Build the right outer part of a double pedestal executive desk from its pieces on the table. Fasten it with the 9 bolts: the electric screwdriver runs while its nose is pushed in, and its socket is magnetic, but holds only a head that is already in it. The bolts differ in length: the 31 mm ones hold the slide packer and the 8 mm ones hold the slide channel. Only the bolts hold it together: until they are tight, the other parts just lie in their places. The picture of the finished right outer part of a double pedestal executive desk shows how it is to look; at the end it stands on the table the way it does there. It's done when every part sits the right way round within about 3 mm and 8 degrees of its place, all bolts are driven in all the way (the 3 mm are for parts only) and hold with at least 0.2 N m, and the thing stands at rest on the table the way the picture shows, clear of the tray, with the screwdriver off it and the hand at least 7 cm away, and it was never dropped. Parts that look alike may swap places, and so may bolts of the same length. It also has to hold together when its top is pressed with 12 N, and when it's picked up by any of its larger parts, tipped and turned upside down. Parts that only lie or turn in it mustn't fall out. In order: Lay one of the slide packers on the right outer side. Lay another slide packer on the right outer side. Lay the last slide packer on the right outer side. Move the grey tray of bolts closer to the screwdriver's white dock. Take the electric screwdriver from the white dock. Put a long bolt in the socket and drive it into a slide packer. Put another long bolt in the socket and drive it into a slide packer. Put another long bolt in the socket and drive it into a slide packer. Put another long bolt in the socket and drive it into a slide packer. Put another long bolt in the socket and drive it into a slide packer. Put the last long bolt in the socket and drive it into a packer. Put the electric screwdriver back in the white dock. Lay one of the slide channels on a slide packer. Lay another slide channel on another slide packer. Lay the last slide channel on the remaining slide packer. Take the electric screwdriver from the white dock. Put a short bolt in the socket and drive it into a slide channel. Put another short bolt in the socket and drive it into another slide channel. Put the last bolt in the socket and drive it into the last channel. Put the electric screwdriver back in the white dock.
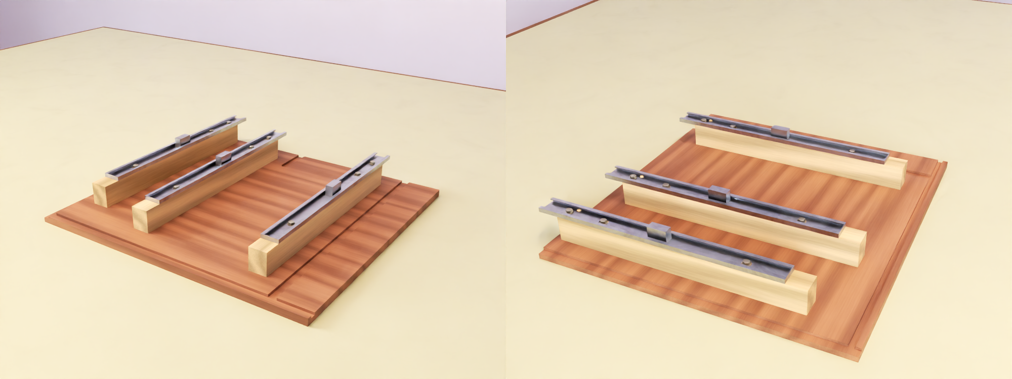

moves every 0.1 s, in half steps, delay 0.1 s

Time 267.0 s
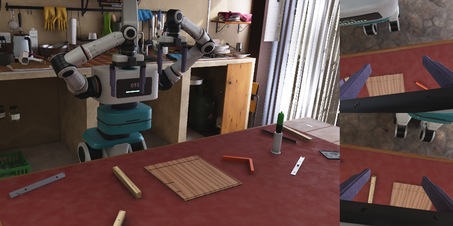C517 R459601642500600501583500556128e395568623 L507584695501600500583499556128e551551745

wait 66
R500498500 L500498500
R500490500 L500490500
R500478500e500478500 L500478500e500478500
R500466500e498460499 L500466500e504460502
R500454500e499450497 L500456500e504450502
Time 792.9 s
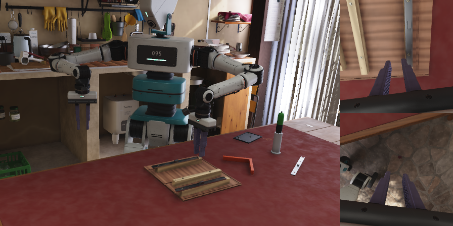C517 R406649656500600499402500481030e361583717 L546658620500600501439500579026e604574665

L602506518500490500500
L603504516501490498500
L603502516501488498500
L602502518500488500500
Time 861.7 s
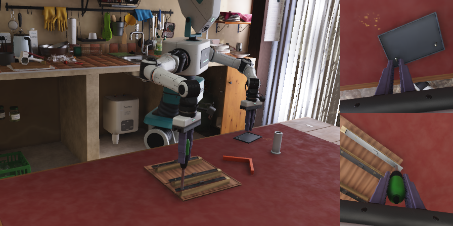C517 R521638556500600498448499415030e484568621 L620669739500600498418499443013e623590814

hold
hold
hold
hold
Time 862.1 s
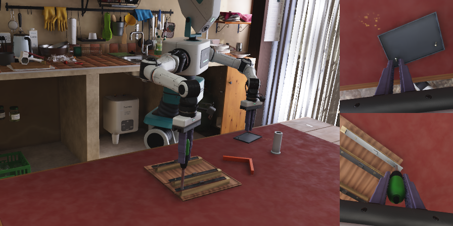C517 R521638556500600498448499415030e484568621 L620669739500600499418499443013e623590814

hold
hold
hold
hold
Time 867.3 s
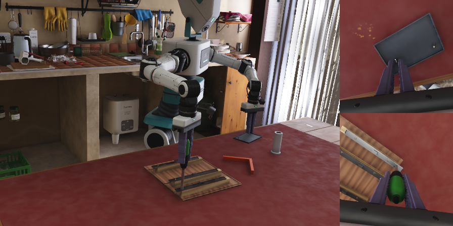C517 R521638556500600498448498415030e484568621 L621671736500600500411500454011e623591810

hold
hold
L500502500500500500497
L500502500500500500509
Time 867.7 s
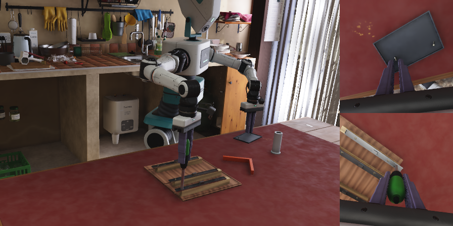C517 R521638556500600498448498415030e484568621 L621671736500600500411500454011e623591810

hold
hold
L501500498502500501503
hold
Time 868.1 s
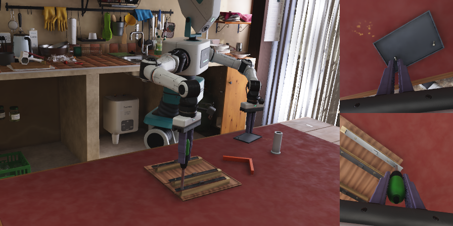C517 R521638556500600498448498415030e484568621 L621671736500600500411500454010e623591810

L501500498500500500500
hold
hold
hold
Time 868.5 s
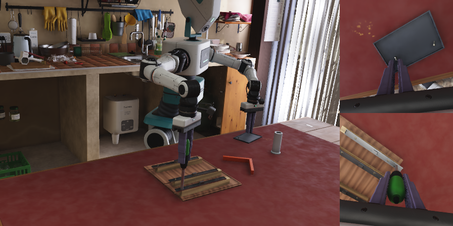C517 R521638556500600498448498415030e484568621 L621671736500600500411500454009e623591810

hold
hold
hold
hold
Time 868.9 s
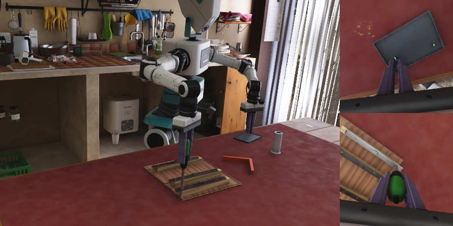C517 R521638556500600498448498415030e484568621 L621671736500600500411500454009e623591810

hold
hold
hold
hold
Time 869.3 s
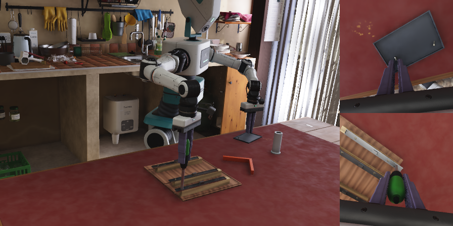C517 R521638556500600498448498415030e484568621 L621671736500600500411500454009e623591810

hold
hold
hold
hold
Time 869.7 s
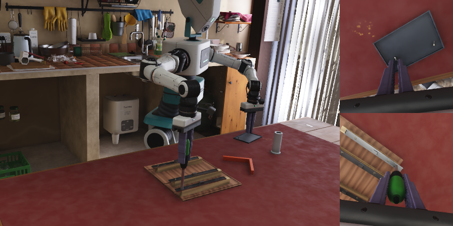C517 R521638556500600498448498415030e484568621 L621671736500600500411500454009e623591810

hold
hold
L498504499500494500500
L498506499500488500500
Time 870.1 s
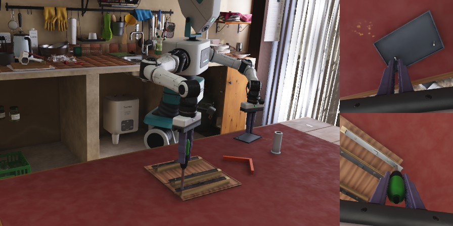C517 R521638556500600498448498415030e484568621 L621671736500600500411500454009e623591810

L500508500500490500500
L501510498
L500510500500498500500
L500508500
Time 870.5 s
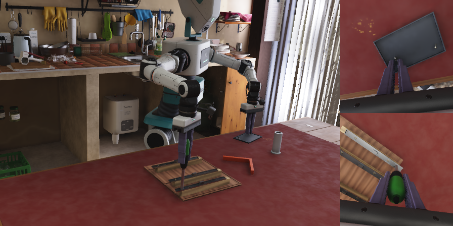C517 R521638556500600498448498415030e484568621 L621673736500600500414500449009e622592810

L500506500
hold
L499502497
L499502497500500500492
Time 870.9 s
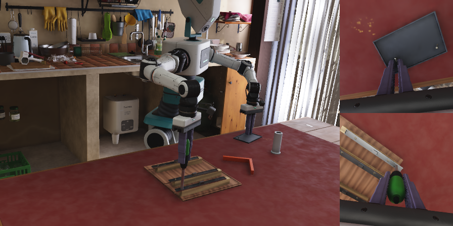C517 R521638556500600498448498415030e484568621 L621674737500600500414500448009e622592811

hold
hold
hold
hold
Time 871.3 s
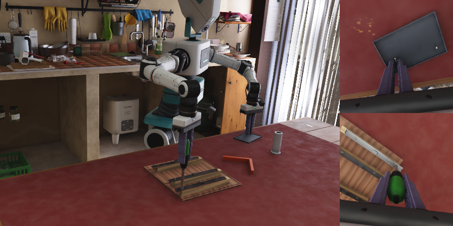C517 R521638556500600498448498415030e484568621 L620674736500600500414500448004e622592810

hold
hold
hold
hold
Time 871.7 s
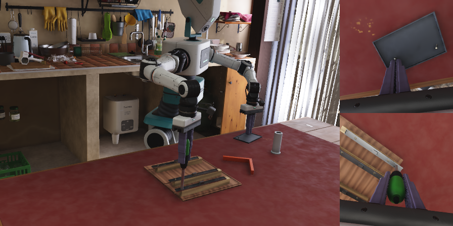C517 R521638556500600498448498415030e484568621 L620674736500600500414500448002e622592810

hold
hold
hold
hold
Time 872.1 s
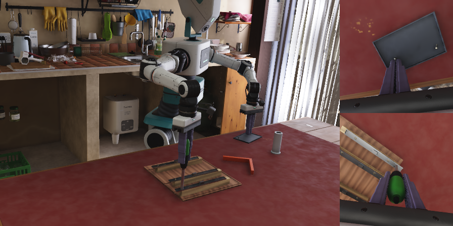C517 R521638556500600498448498415030e484568621 L620674736500600500414499448002e622592811

R508506510489498504500
R515500524475498511500
R519502531469500515500
R519508531469500515500
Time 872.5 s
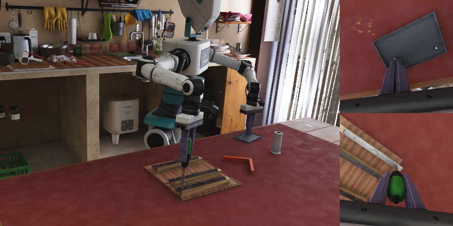C517 R523637559493599485449484415030e477566625 L620674736500600500414499448002e622593811

R521512531469500515500
R519512531470500513500
R513490519481500507500
R504458506
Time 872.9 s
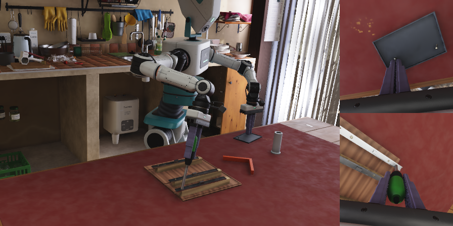C517 R527639566481591462453458422030e475564626 L620674736500600500414500448002e622592811

R497458501500500500500
R498482499
hold
hold
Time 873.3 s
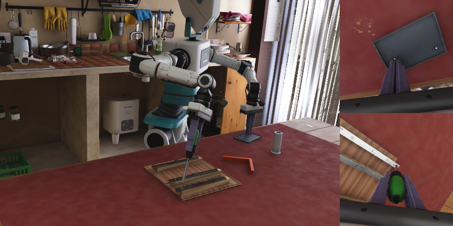C517 R527633566482591462453458422030e474563626 L620674736500600500414500448002e622592811

hold
hold
R502498501
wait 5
R505498504 L500498500
R522494514503496497500 L500480500
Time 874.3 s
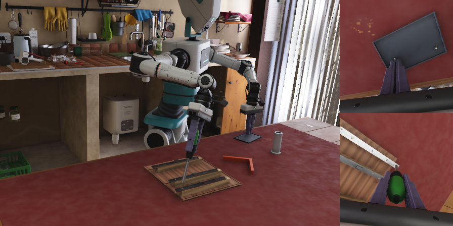C517 R527633566482591462453458423030e474563626 L620674736500600500414500448002e622592811

R540490527507494494500 L499458497500502500500
R557488539510492493500 L495446491495504502500
R569486547512488492500 L490448482489506504500
R578482555513486491500 L486460472485510504500
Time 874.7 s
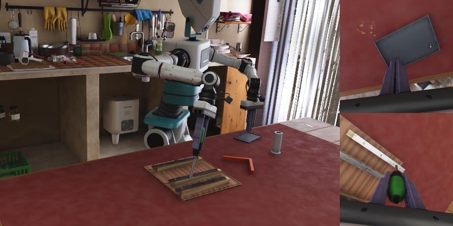C517 R537631573487593467455465418030e478565624 L620665735499600497413498450002e623588812

R580480561513486491500 L480472462478514505500
R579480564513486491500 L477484454473518507500
R578478566512484492500 L476492452471518506500
R573474566514484493500 L475494449469518506500
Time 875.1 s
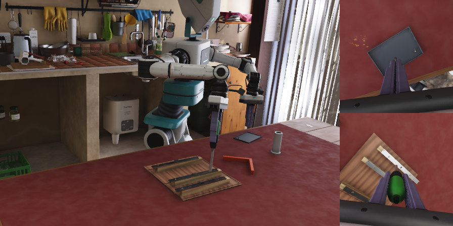C517 R555627587497597475463476410030e485568621 L615659726493598480409486462002e623590815

R571474567514484493500 L475496449468518503500
R567474570512482492500 L474494451468518503500
R565474575511480494500 L473494453468518503500
R560470580511480494500 L474492451467516500500
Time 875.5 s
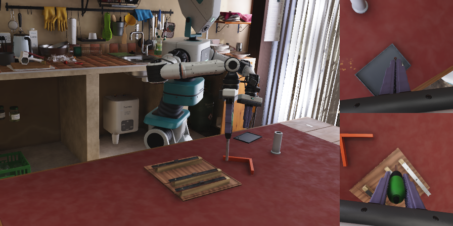C517 R570621602505599485475487404030e495570618 L609658715486590460405477480002e621596818

R558468581511480496500e547500493 L474492451467516500500
R553468581511480496500 L472492450468516499500
R550468584510478498500 L475492449466514498500
R542470587510478498500 L474490451466514498500
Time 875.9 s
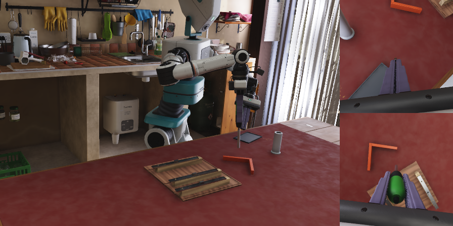C517 R583614620509599494490495401030e507571617 L603656704480578441403474498002e617602819

R537468589507476499500e553496500 L475486454466512498500
R531470591506474501500 L473488453467512496500e487534499
R526472593506474501500e557494504 L474488451465512495500
R520476592504472502500 L476490452465510495500
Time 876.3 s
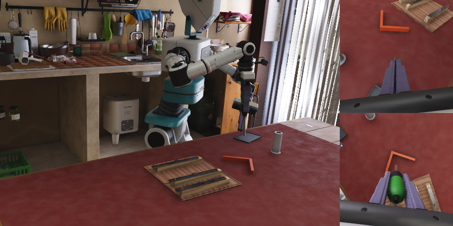C517 R590608640510600501509500400030e520571618 L597654693475562425403479514002e614609819

R513476594503470503500e549470509 L477486454466510493500
R501482595500468504500e546462510 L474490455466508493500e477548487
R494486592498470504500e543460513 L476490456466506493500
R486494579498472505500e539470516 L476492461468506494500
